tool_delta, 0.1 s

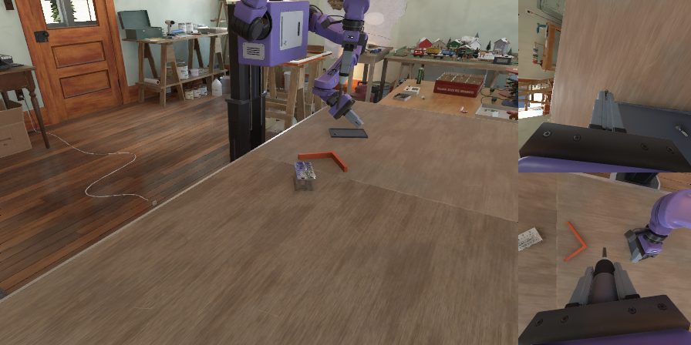R 291 224 1244, -6 100 8, 23 -6 97, 34. L 395 461 1355, 66 59 -47, -57 80 20, 2. Base. Camera 524, 0 45 89, 100 0 0

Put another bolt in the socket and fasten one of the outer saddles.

R491537495505495499467 L510498495512512486498 B500500500
